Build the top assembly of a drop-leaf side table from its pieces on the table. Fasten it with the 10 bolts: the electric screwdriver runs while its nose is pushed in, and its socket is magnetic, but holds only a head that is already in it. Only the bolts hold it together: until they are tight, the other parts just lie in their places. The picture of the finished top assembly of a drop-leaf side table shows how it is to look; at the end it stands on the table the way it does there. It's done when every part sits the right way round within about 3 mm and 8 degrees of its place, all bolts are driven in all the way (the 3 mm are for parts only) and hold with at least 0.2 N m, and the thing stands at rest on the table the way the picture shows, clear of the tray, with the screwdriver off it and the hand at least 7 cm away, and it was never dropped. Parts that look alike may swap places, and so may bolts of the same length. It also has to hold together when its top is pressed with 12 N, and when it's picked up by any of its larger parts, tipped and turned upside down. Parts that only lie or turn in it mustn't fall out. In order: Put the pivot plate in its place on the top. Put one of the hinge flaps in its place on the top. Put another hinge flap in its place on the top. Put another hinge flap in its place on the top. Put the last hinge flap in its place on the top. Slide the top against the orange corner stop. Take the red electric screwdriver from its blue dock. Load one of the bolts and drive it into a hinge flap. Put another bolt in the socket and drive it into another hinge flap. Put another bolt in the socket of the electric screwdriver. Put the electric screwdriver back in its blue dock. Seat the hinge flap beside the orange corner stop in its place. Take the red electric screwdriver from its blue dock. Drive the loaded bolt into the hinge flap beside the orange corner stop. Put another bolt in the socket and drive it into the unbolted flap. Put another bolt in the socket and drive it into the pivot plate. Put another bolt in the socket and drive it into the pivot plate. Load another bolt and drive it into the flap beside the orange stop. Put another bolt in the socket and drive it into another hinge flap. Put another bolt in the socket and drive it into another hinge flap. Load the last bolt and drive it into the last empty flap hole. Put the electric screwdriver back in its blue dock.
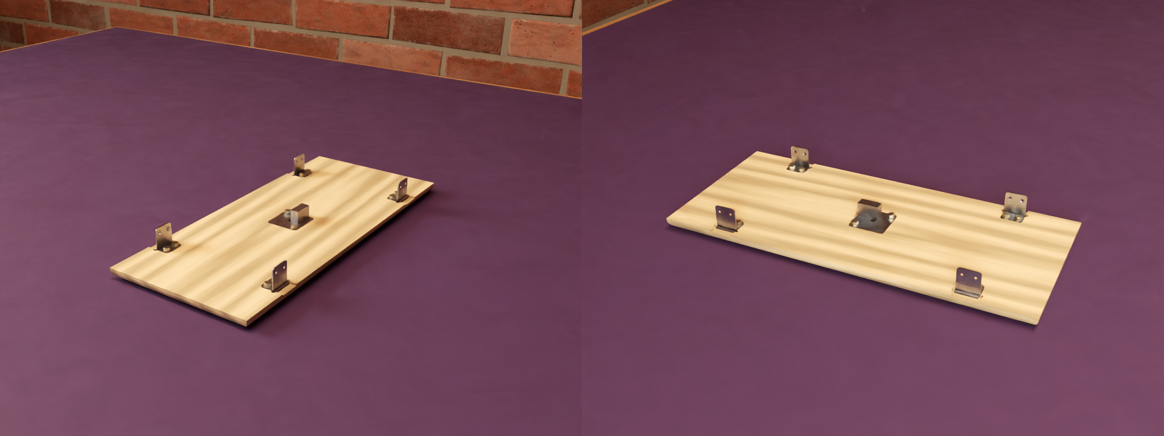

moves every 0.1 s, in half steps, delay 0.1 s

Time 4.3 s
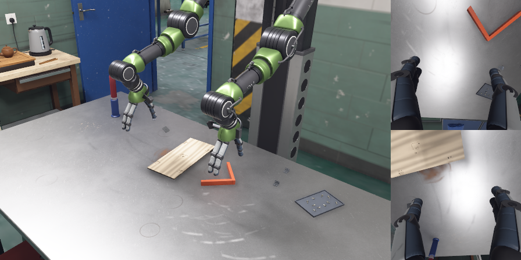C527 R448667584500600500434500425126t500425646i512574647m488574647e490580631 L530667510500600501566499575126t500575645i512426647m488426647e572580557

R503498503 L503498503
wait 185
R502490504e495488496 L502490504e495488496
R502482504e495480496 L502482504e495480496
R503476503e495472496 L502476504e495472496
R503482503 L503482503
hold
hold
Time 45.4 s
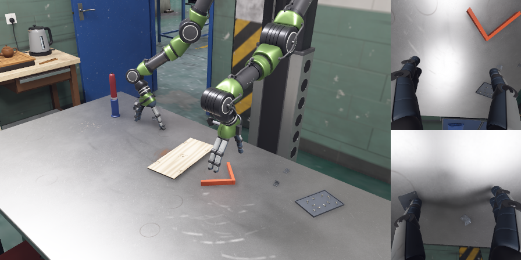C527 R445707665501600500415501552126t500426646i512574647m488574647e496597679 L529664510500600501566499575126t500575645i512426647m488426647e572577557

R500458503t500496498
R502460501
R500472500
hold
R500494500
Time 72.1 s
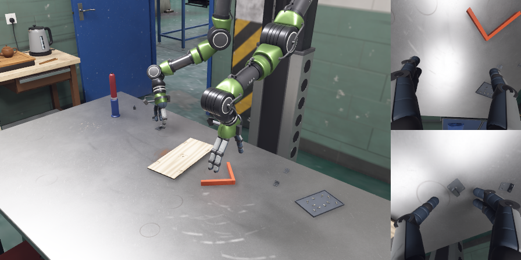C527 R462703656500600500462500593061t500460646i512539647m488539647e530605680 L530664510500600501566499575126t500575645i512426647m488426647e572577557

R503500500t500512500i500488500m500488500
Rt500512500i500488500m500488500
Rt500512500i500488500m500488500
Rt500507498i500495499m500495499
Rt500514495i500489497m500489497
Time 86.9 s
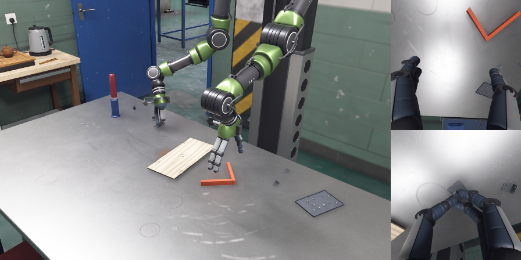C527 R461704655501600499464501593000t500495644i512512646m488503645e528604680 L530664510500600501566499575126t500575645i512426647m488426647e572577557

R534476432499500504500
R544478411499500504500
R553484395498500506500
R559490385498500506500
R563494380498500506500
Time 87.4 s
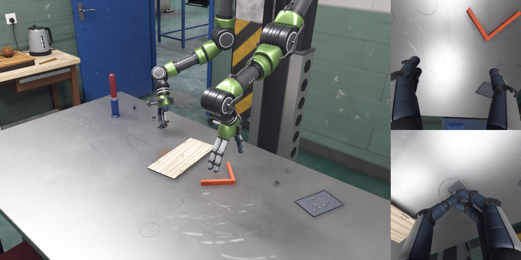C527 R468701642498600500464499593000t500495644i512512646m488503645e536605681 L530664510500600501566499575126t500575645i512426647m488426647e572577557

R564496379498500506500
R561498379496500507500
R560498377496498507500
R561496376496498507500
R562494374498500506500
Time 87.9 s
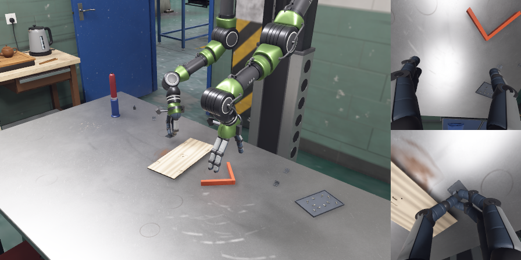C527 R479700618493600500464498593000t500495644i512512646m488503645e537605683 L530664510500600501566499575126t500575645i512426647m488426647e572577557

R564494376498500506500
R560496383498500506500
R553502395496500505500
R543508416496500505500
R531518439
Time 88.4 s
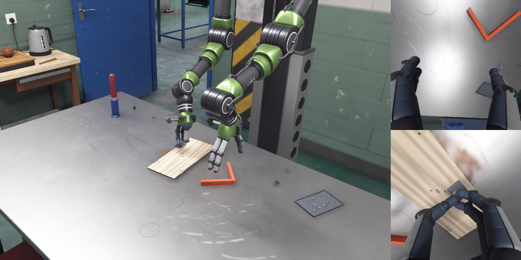C527 R491700594489599499464497593000t500495644i512512646m488503645e532605677 L530664510500600501566499575126t500575645i512426647m488426647e572577557

R521522463
R511524481
R505520494
hold
hold
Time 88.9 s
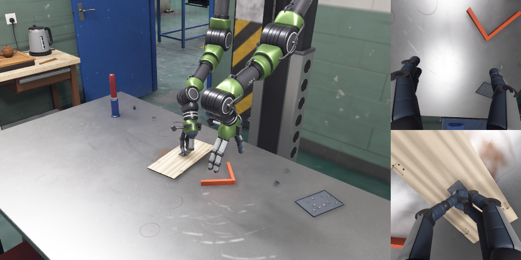C527 R495704586488599498464497593000t500495644i512512646m488503645e529604670 L530664510500600501566499575126t500575645i512426647m488426647e572577557

hold
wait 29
R502500501
R500502503
R502506504
R502508504
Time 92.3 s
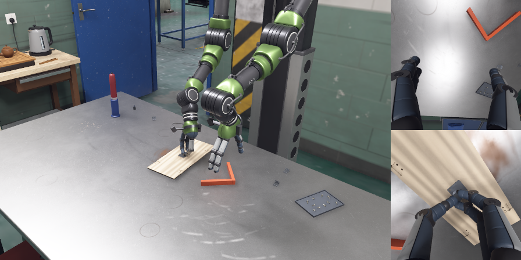C527 R495705586488599498464497593000t500495644i512512646m488503645e529604669 L530664510500600501566499575126t500575645i512426647m488426647e572577557

R500508503
hold
hold
hold
hold
hold
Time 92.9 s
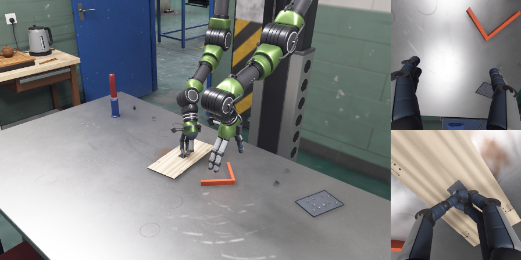C527 R495706586488599498464498593000t500495644i512512646m488503645e528604669 L530664510500600501566499575126t500575645i512426647m488426647e572577557

Rt500504498
hold
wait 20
R502502501
R504500501498500499500
R504500501498502496500
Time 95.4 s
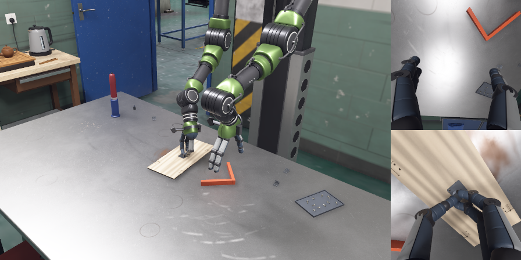C527 R495706586488599498464498593000t500495644i512512646m488503645e528604669 L530664510500600501566499575126t500575645i512426647m488426647e572577557

R506498500497506492500
R506498500497508492500
R504500501497506492500
R503500505499500492500
R502500507502494494500
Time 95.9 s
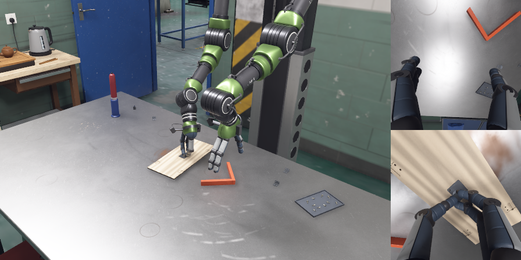C527 R495706586492600497467501594000t500495644i512512646m488503645e528604669 L530664510500600501566499575126t500575645i512426647m488426647e572577557

R500498506505494494500
R499500504507498495500
R500500503505504497500t500505499
R502500501505510497500
R503500500504510498500
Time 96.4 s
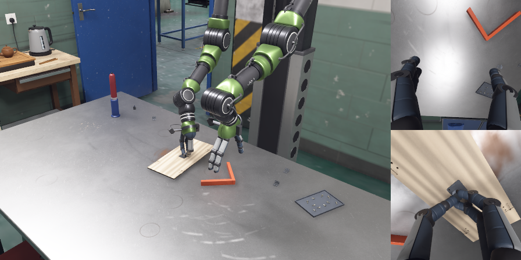C527 R495706586496600499465499594000t500494644i512511646m488503645e527603667 L530664510500600501566499575126t500575645i512426647m488426647e572577557

R503500500503502497500
R500500500498494496500m500496499
R500500500497488495500
Ri500493497
R502500501500498497500
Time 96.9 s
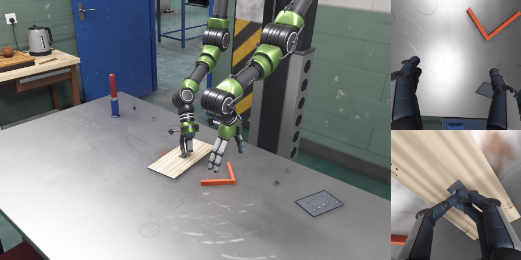C527 R495706586499600500466499594000t500495645i512512646m488503645e526603666 L530664510500600501566499575126t500575645i512426647m488426647e572577557

R500500503501506498500t500505498
R500500503504510498500
hold
R500500503502502501500
R499500502499498502500
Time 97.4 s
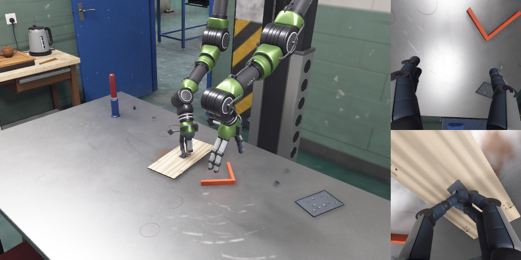C527 R495706586500600501467499594000t500495645i512512646m488503646e526603666 L530664510500600501566499575126t500575645i512426647m488426647e572577557

hold
hold
hold
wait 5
Ri500493498
hold
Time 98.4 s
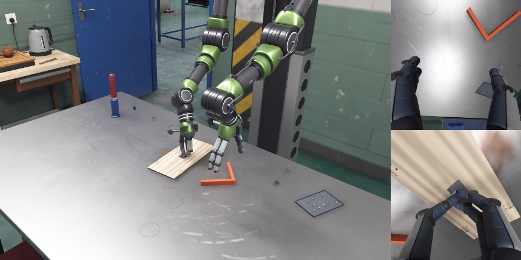C527 R495706586500600501466499594000t500495645i512512646m488503646e526603666 L530664510500600501566499575126t500575645i512426647m488426647e572577557

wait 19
Rt500503499i500496499m500498499
Rt500501500i500499500m500499500
Rt500499500i500501500m500501500
Rt500497500i500503500m500503500
Rt500496500i500504500m500504500
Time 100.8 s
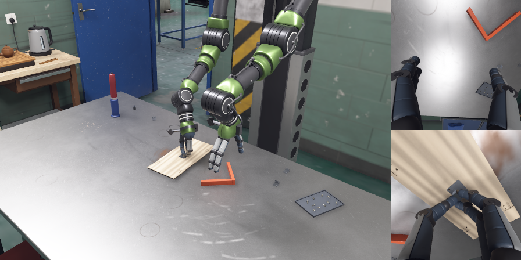C527 R495706586500600501466499594000t500494645i512513646m488504646e526603666 L530664510500600501566499575126t500575645i512426647m488426647e572577557

hold
Rt500496500m500502500
Ri500502500
R502498501t500492501i500505500m500506500
R502496501t500491501i500506500
R502490501t500488501i500508500m500510501
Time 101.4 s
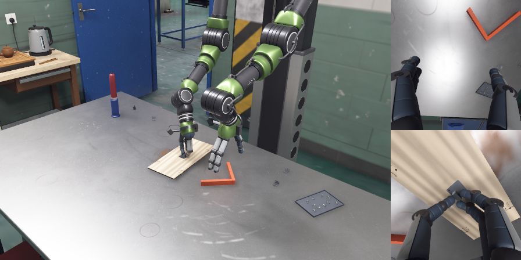C527 R495706586500600501466499594006t500489644i512517646m488508646e526603666 L530664510500600501566499575126t500575645i512426647m488426647e572577557

R502484501t500490501i500502501
R500476503t500492500i500505500m500510500
R500468503t500496500i500501500m500507500
R499468504t500499500
Ri500499500
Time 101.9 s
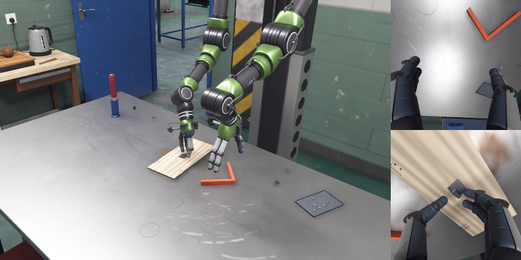C527 R495703586500600500466499594030t500475645i512524646m488521646e527603668 L530664510500600501566499575126t500575645i512426647m488426647e572577557

hold
hold
R502498501
hold
hold
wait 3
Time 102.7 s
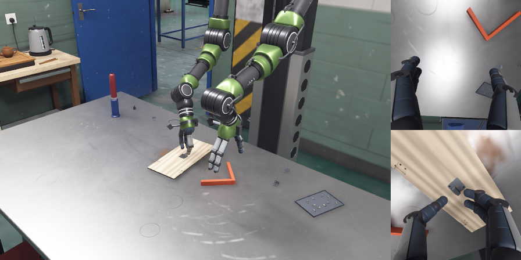C527 R495700586500600501466499594030t500476646i512523646m488523646e528604669 L530664510500600501566499575126t500575645i512426647m488426647e572577557

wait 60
R502496501 L506502505500502500500
R502488501 L521516513500506500500
R503478503 L537534521500510500500
R503472503 L555552531500516500500
R503474503 L569566543500520500500
R502482501 L578574551499524502500
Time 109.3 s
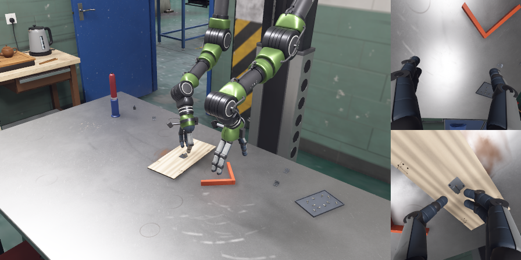C527 R495698586500600501466499594030t500476646i512523646m488523646e528604671 L534668512500600501570499572126t500575645i512426647m488426647e576581560

L584580556499524502500
L587582555500526500500
R500498500 L585584554498526499500
R500498500 L584582553498524499500
L581580550500522500500
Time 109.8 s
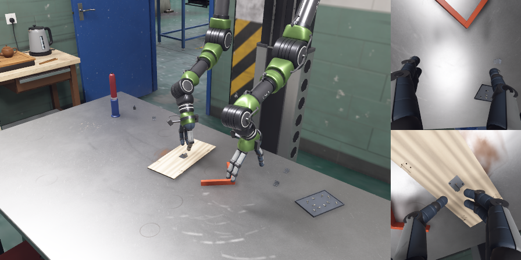C527 R495695586500600501466499594030t500476646i512523646m488523646e529604671 L550684522500600501581500559126t500575645i512426647m488426647e587593572

L569574543500520500500
L554566533500516500500
L534554521
L519542511
L509524505
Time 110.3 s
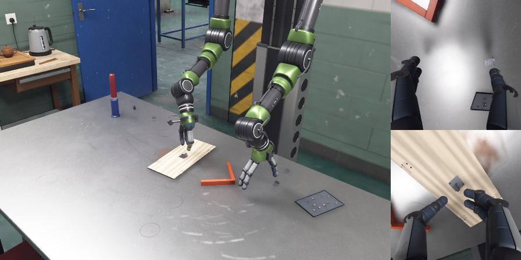C527 R495695586500600501466499594030t500476646i512523646m488523646e529604671 L563699530500600501588500548126t500575645i512426647m488426647e593597578

hold
hold
hold
hold
hold
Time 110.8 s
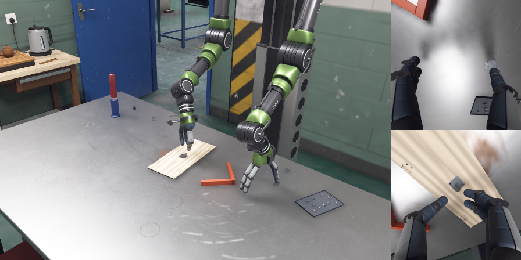C527 R495695586500600501466499594030t500476646i512523646m488523646e529604671 L564702531500600501588500548126t500575645i512426647m488426647e593596577

hold
hold
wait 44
L500500503
L500510503
L502518504
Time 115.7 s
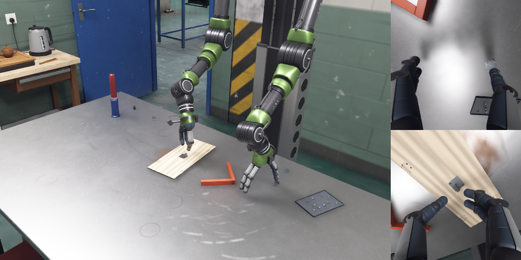C527 R495695586500600501466499594030t500476646i512523646m488523646e529604671 L564702531500600501588499548126t500575645i512426647m488426647e593596577

L505522507
L508518512
L513512519
L516506521
L517502523
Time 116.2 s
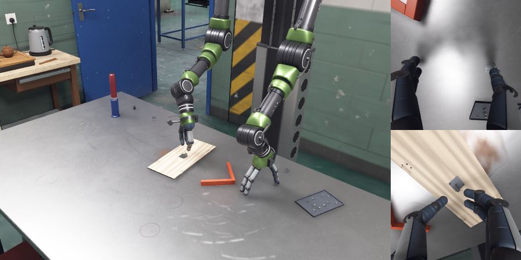C527 R495695586500600501466499594030t500476646i512523646m488523646e529604671 L565706532500600501588499548126t500575645i512426647m488426647e591595575

L516504521499502502500
L515508523
L513508522
L512504520
L511496518
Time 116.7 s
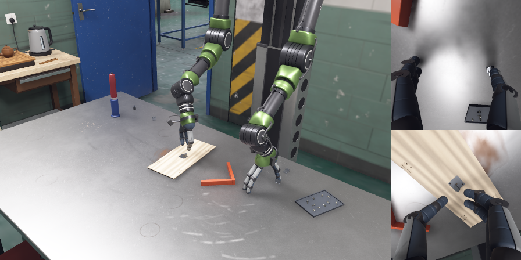C527 R495695586500600501466499594030t500476646i512523646m488523646e529604671 L568707537500600500588500547126t500575645i512426647m488426647e595598581

L510484513
L509476511
L506466505
L505462504
L502468501
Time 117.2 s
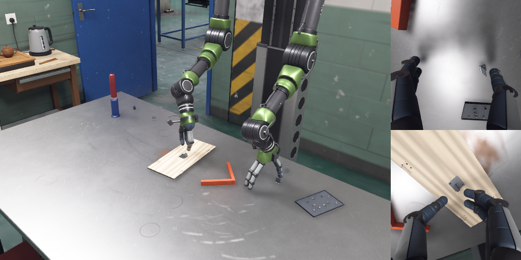C527 R495695586500600501466499594030t500476646i512523646m488523646e529604671 L569704538500600500588500547126t500575645i512426647m488426647e599601586

hold
hold
hold
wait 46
L505498504499490502500t500491500i500509500m500509500
L510498506499472504500t500492502i500502501m500502501
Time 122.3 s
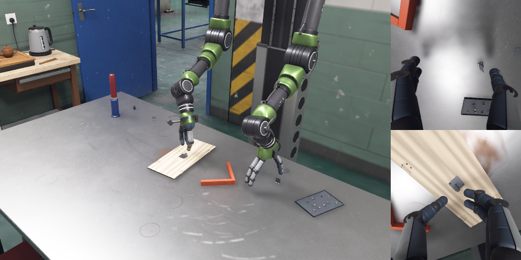C527 R495695586500600501466499594030t500476646i512523646m488523646e529604671 L569701539500600500588500547126t500575645i512426647m488426647e601601588

L521498510499452507500t500491503i500506502m500506502
L531496513498432512500t500484504i500513503m500513503
L537496515497418513500t500484503
L541496519497408513500t500480501i500517502m500517502
L540496521497404513500t500491500i500508501m500508501
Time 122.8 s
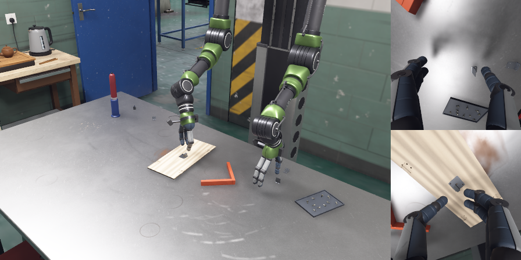C527 R495695586500600501466499594030t500476646i512523646m488523646e529604671 L573700540495600498568505573099t500557650i512441650m488441650e606603592

L540498521497402516500t500489499i500510500m500510500
L540498521497402516500t500496498i500505498m500505498
L540498521497404516500t500491497i500508498m500508498
L537500518497410513500t500495497i500506498m500506498
L533504517497424513500t500484495i500515497m500515497
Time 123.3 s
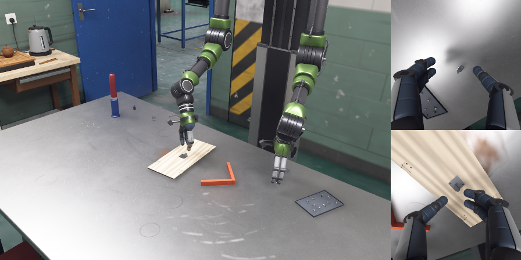C527 R495695586500600501466499594030t500476646i512523646m488523646e529604671 L581700543489599490507511599070t500541648i512454649m488454649e615605603

L525510514497442510500t500479493i500521495m500521495
L518516510498460506500t500478493i500522495m500522495
L510514506499476504500t500481494i500520495m500520495
L506510502t500487497i500515497m500515497
Lt500490498i500512498m500512498
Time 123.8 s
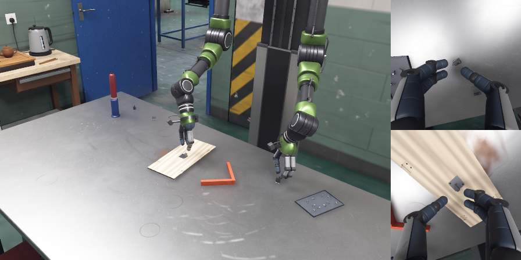C527 R495695586500600501466499594030t500476646i512523646m488523646e529604671 L586702545488598484467511594018t500515640i512480643m488480643e618605611

Lt500492499i500509499m500509499
Lt500493499i500508499m500508499
Lt500494499i500507499m500507499
Lt500496500
Lt500498501i500503500m500503500
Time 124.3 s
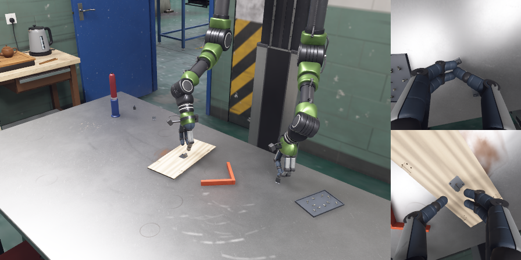C527 R495695586500600501466499594030t500476646i512523646m488523646e529604671 L586703545487598484466511593000t500503638i512494641m488494641e618605611

Lt500513507i500491505m500491505
hold
hold
Lt500505502
hold
